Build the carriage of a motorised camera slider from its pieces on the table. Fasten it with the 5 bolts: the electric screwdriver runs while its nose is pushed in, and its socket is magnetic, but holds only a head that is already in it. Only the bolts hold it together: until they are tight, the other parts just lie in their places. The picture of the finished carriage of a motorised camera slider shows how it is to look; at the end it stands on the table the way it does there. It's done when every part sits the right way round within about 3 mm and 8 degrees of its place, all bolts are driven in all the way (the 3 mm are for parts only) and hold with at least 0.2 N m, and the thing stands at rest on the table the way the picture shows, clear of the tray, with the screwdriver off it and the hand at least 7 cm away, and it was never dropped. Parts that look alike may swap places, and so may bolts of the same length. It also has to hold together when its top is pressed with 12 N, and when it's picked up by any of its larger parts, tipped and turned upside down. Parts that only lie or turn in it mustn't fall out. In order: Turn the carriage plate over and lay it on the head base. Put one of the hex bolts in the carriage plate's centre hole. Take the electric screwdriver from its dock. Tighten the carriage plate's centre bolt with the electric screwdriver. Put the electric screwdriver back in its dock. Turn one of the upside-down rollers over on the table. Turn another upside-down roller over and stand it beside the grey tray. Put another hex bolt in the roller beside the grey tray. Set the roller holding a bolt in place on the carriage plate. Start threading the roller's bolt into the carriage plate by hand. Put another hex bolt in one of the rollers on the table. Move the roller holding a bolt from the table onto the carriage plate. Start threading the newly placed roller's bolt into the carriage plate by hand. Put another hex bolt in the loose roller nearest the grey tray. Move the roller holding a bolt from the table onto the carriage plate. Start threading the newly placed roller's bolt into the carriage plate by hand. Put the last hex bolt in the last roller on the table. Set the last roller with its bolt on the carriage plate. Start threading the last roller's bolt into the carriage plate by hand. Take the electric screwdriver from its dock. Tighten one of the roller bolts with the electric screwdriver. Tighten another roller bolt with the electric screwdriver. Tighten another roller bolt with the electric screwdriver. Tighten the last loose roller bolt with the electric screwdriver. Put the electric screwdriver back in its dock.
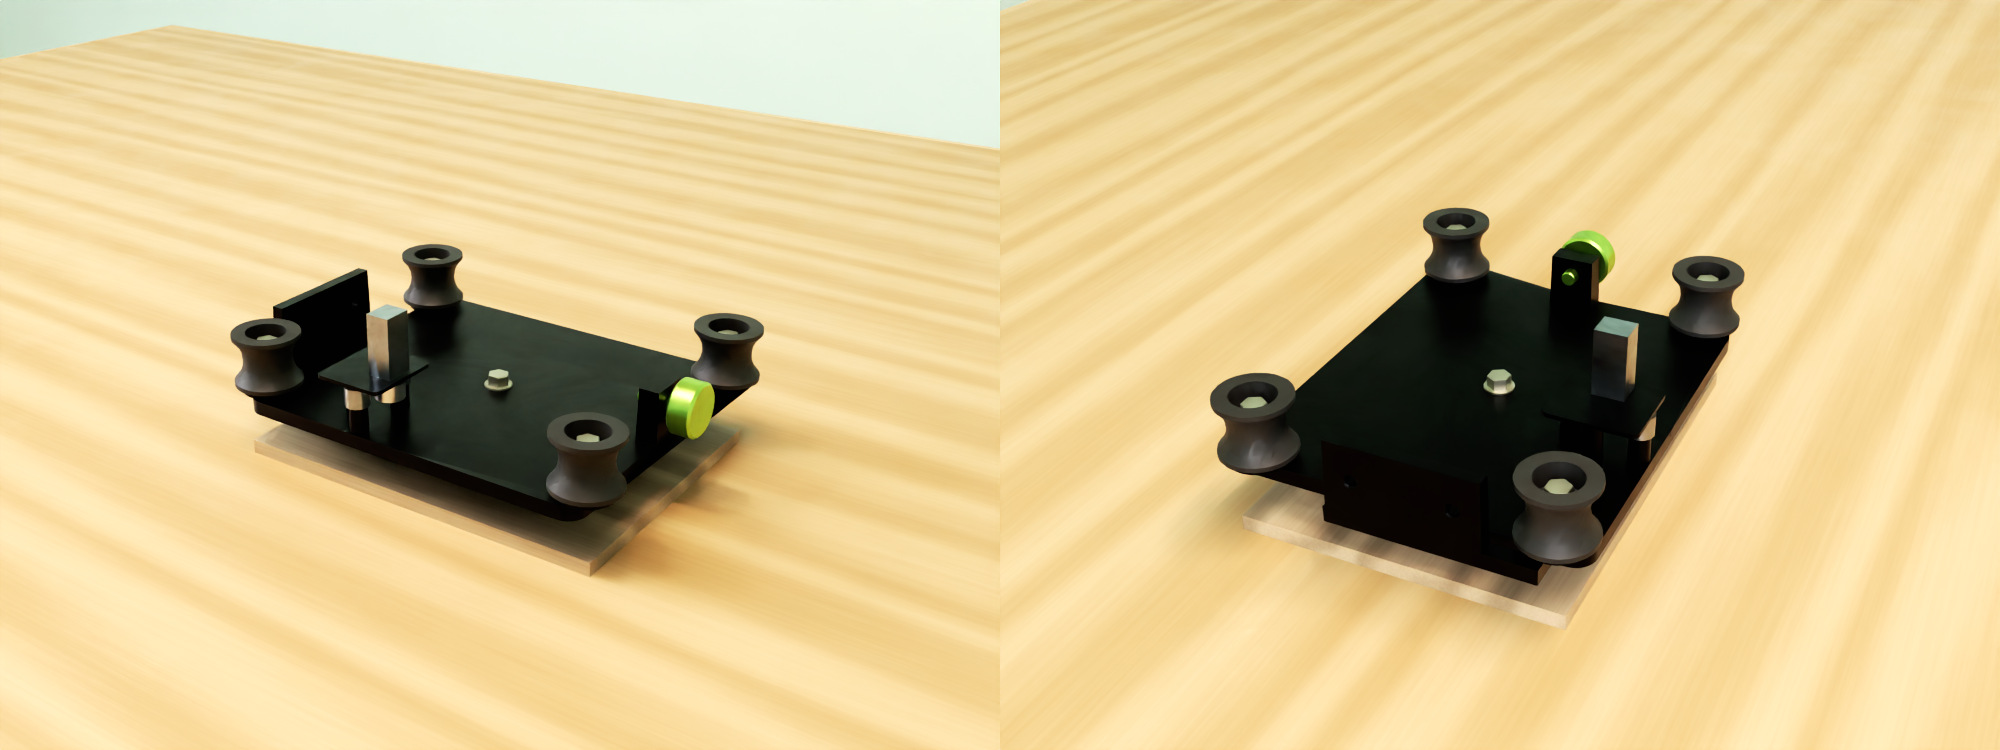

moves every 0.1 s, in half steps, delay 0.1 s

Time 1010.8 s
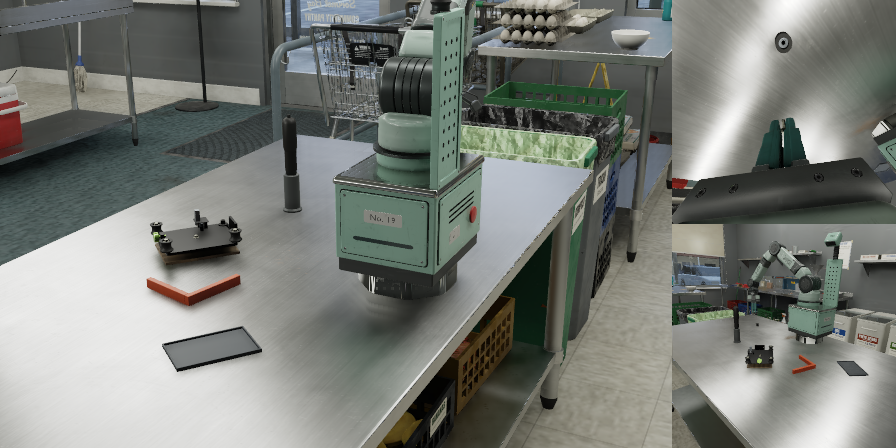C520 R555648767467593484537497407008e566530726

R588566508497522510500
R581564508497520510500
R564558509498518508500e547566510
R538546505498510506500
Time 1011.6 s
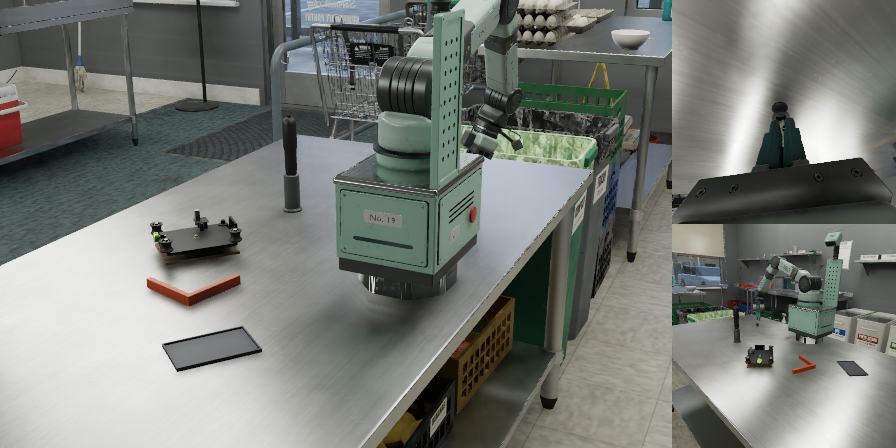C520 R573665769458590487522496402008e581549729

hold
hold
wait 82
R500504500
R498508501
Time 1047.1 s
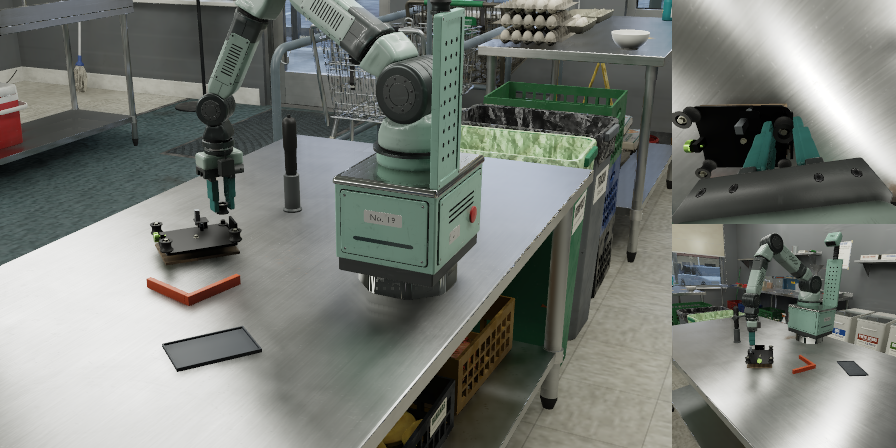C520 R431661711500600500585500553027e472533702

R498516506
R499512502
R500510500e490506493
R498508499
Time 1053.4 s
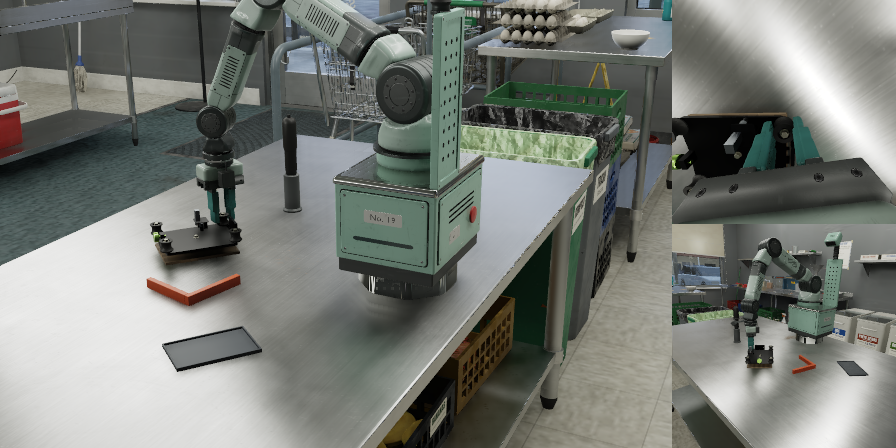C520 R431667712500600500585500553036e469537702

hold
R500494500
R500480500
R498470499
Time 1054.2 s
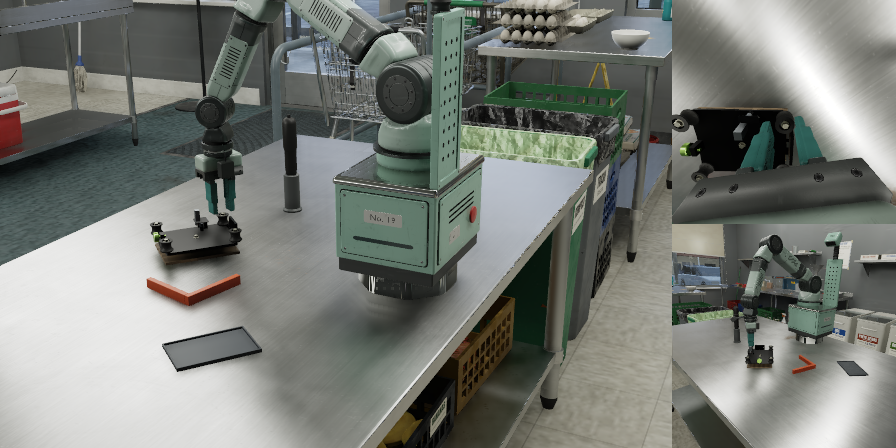C520 R430661712500600500576500564031e472533702

R502500501500402500500
R500502500500414500496e522514538
R500506500500452500500
R500508500500484500500
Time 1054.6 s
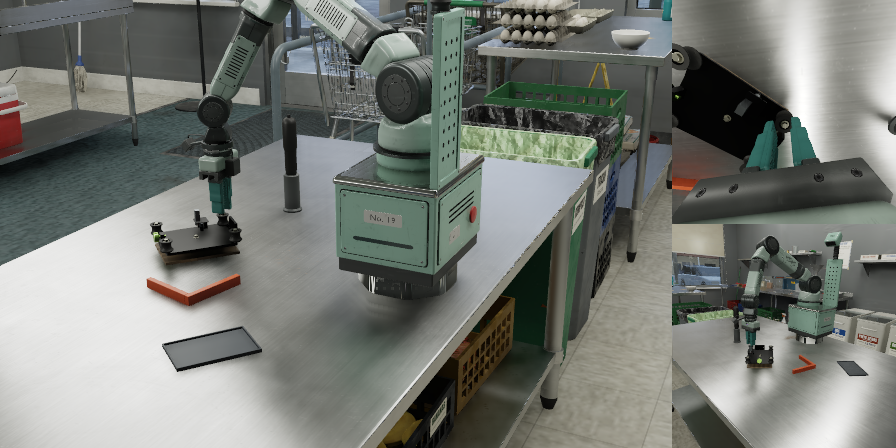C520 R431662712500600500531500595022e476535709

R500506500
R500506500
R500506500
hold
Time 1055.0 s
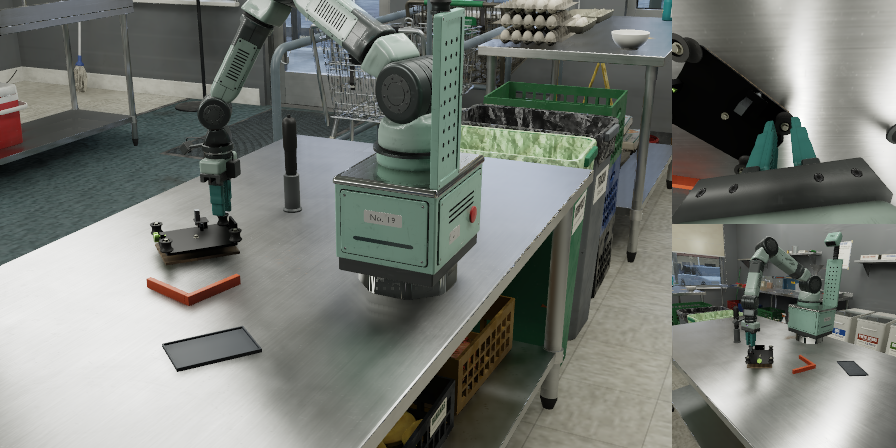C520 R431663712500600500531500595022e475536709

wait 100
R500500500500500500495
hold
hold
R500500500500500500495
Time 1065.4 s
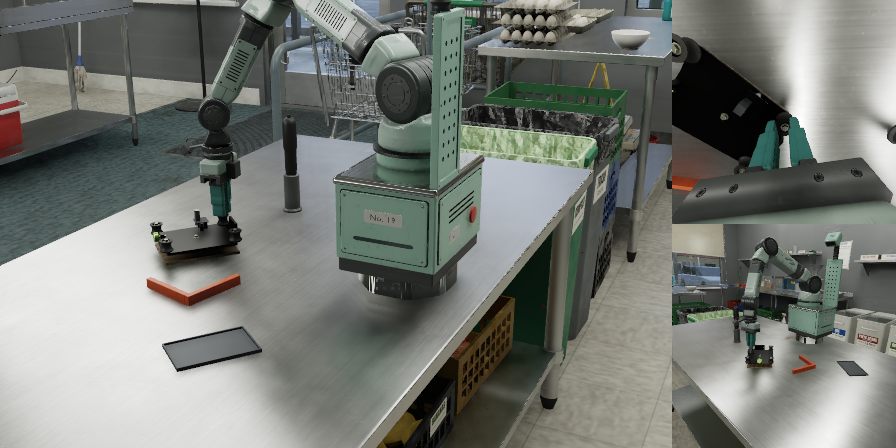C520 R431663712500600500531500595017e475536709

hold
R500500500500500500496
hold
R500502500500500500497
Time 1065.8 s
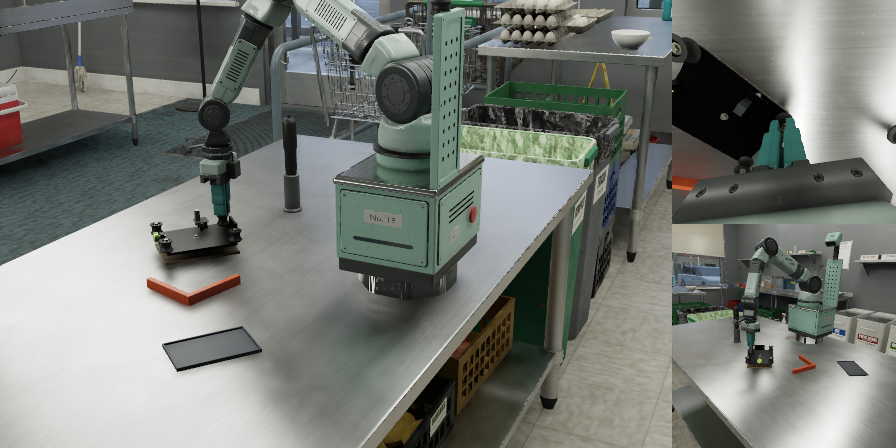C520 R431663712500600500531500595008e475536709

hold
hold
R500502500500502500500
R500502500500514500500
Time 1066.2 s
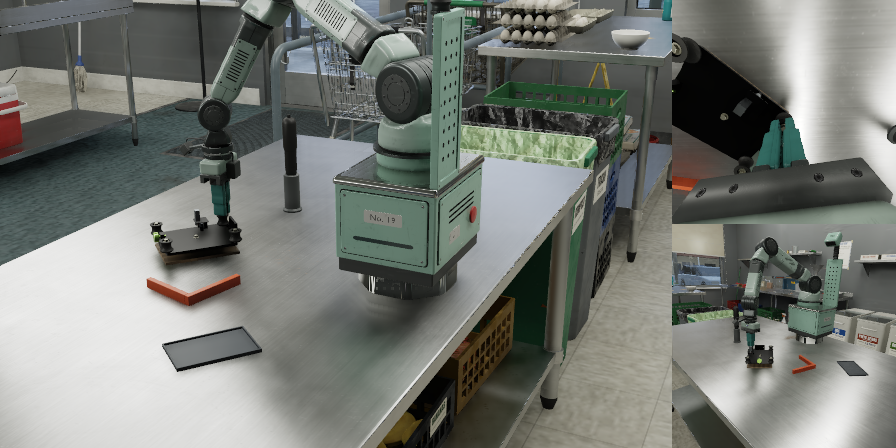C520 R431663712500600500531500595007e475536709

R500502500500532500500
R500502500500562500500
R501502498500592500500
R500502500500608500500
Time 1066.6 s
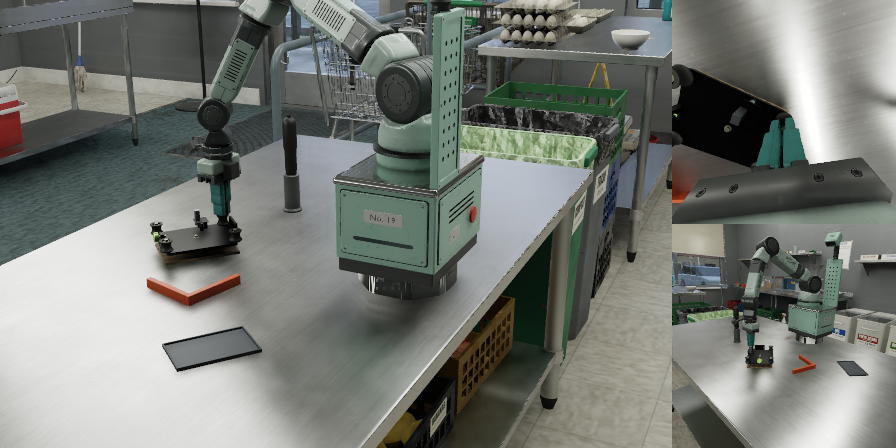C520 R431663712500600500566500575007e473535706

R500502500500614500500
R502502501500614500500
R502502501501614498500
R501502498501612498500
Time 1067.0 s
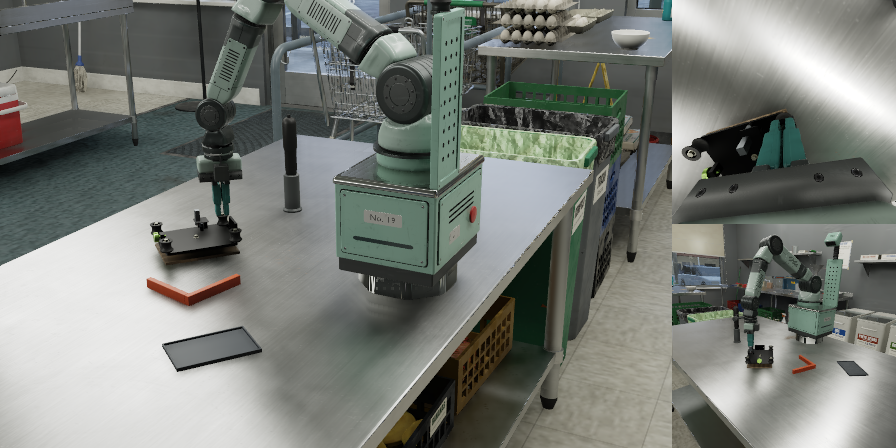C520 R431663712500600500600500506007e469534699

R501502498500612500500
R501502498500612500500
R501502498500612500500
R498502499500610500500e477504460
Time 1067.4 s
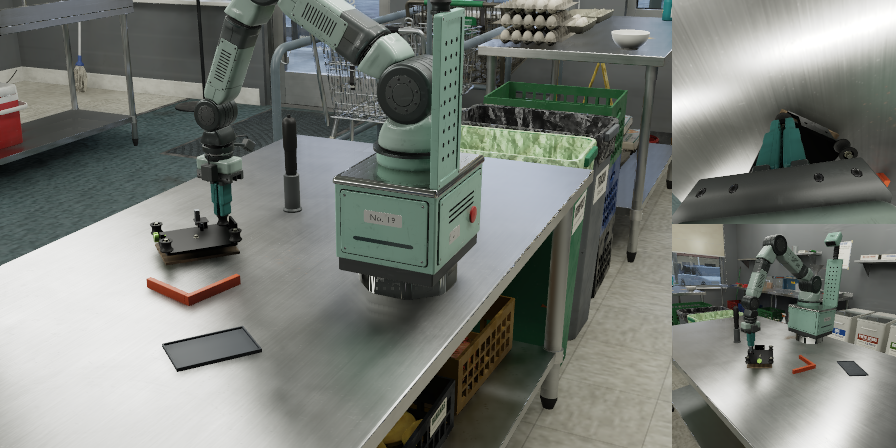C520 R431663712500600500574500432007e466533692

R498502499500612500500
R498502499500610500500
R500502500500612500500
R500502500500614500500
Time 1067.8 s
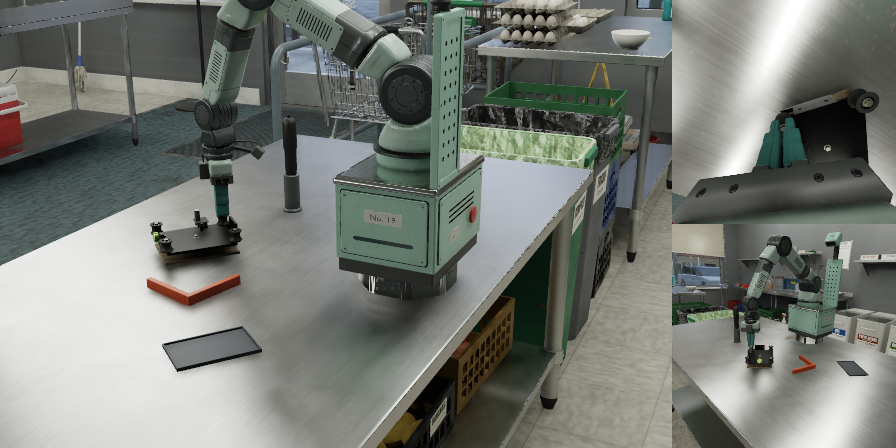C520 R431663712500600500504500400007e462534685

R500502500501614498500
R500502500501614498500
R500502500500610500500
R500502500500612500500e481516459
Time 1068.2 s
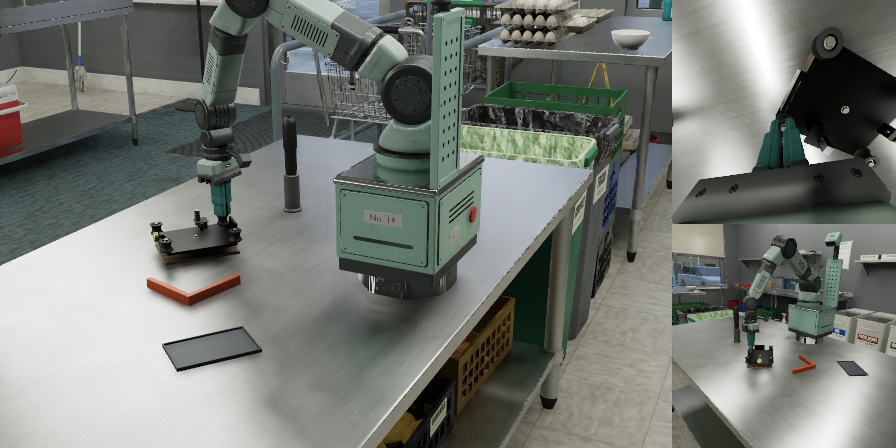C520 R431663712500600500431500428007e458536677

R500500500500612500500
R500500500500610500500
R500500500500612500500
R500500500500612500500
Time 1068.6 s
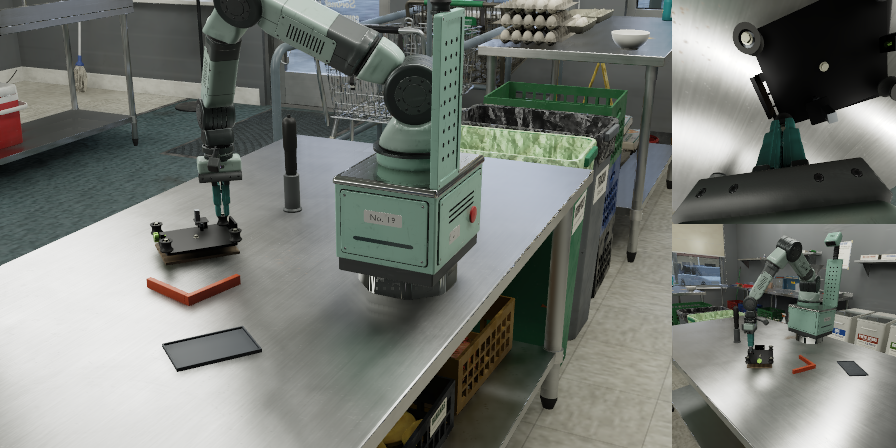C520 R431663712500600500400500499007e455540669

R500500500500610500500e483524459
R500500500500610500500
R500500500500612500500
R500500500500612500500
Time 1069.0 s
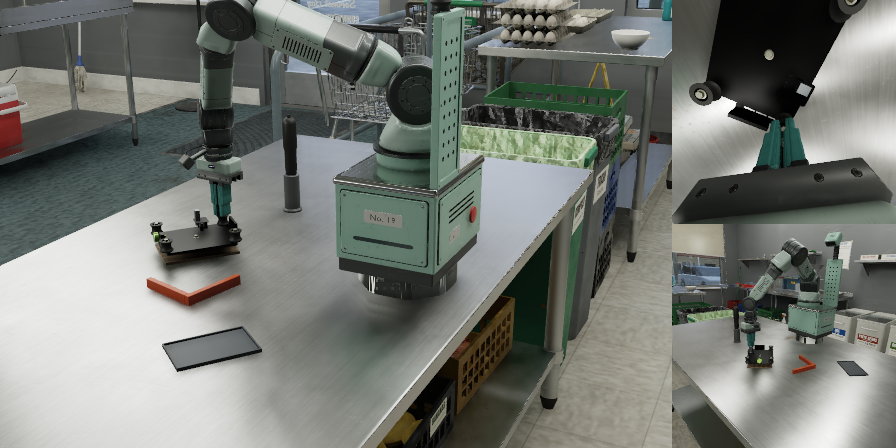C520 R431664712500600500429500570007e451544662

R500500500500612500500
R500500500500612500500e489526467
R501500498500614500500
R501500498500610500500
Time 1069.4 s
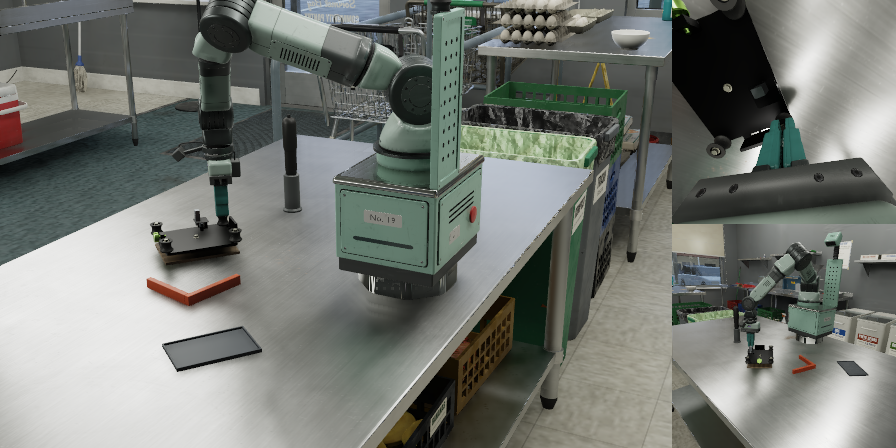C520 R431664712500600500500500600007e449549656

R501500498500606500500
R501500498500574500500
hold
hold
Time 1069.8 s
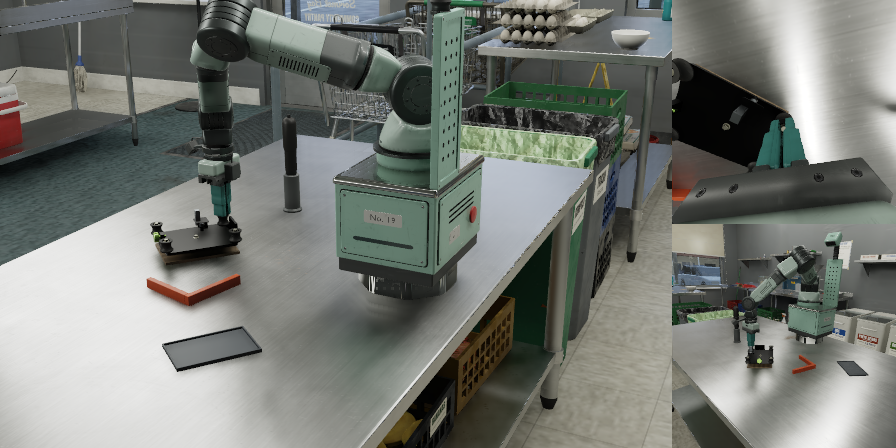C520 R431664712500600500550500586007e448551653

hold
hold
hold
hold
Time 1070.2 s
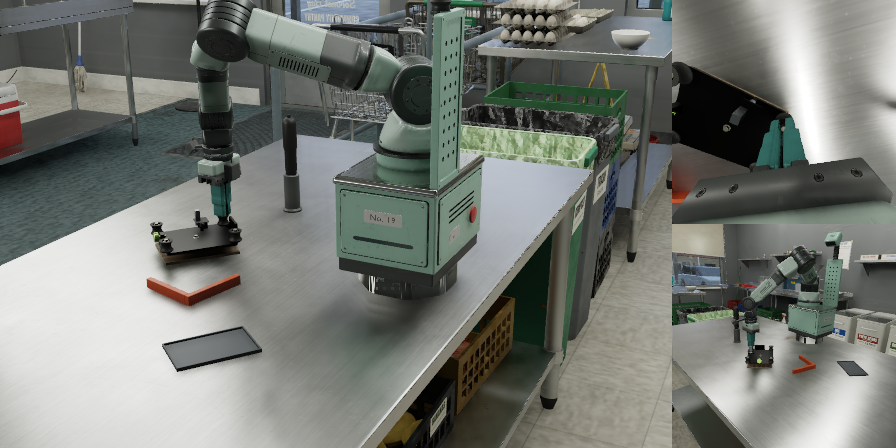C520 R431664712500600500550500586007e448551653

hold
hold
hold
hold
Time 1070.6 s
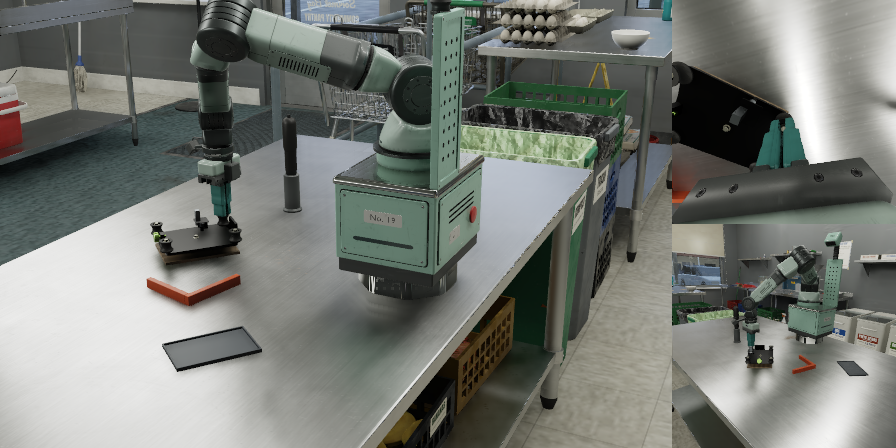C520 R431664712500600500550500587007e448551653

hold
hold
hold
hold
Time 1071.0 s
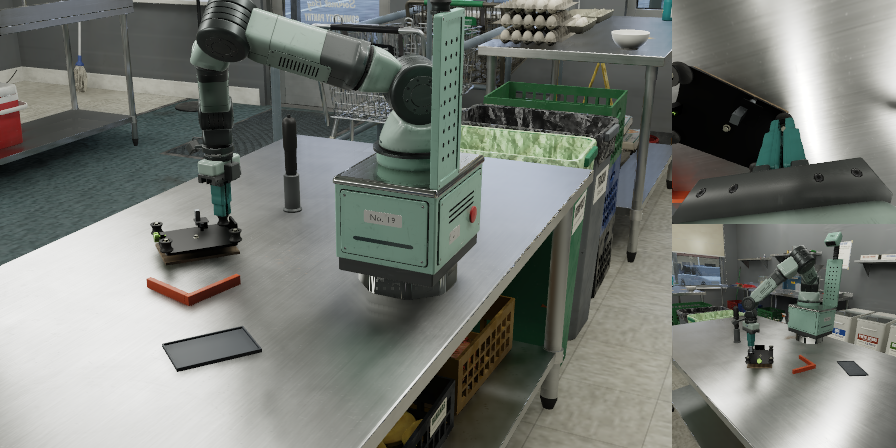C520 R431664712500600500550500587007e448551653

R500500500500500500504
hold
R500498500
R500494500
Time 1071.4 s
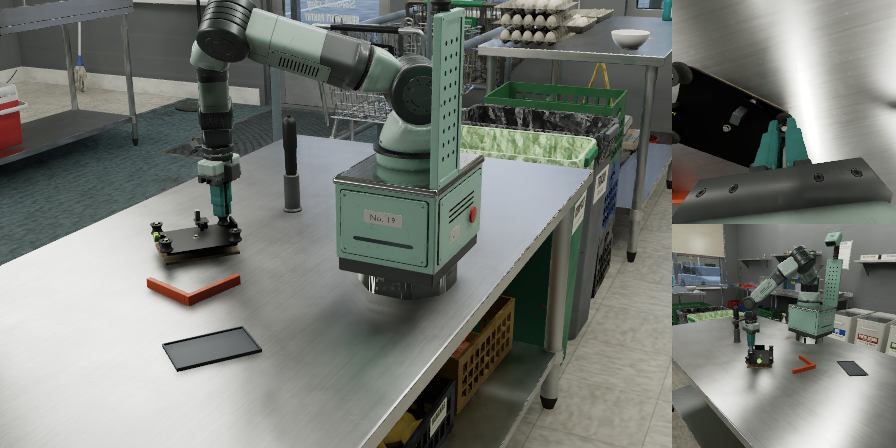C520 R431663712500600500550500586011e448551653

R500488500500498500507e502498494
R500484500
R500486500
R500490500
